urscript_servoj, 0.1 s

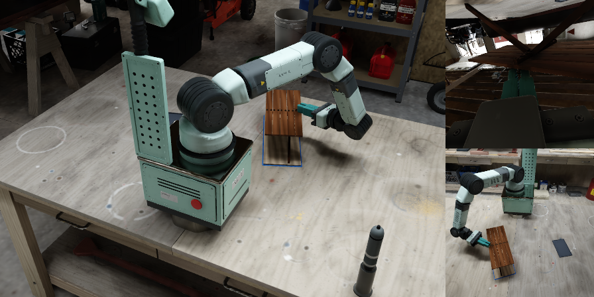R joints 34 74 -6 82 74 96 22, 488 -149 140, 32 94 -12, -95 33 1, 6. Camera -927 -554 1003, 72 37 -58, 45 -89 -1
servoj([0.5935, 1.2889, -0.1119, 1.4284, 1.2975, 1.6708, 0.3868])
rq_move(238)

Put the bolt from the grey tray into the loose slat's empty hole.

servoj([0.5896, 1.2818, -0.1149, 1.4348, 1.2974, 1.6634, 0.3858])
rq_move(255)
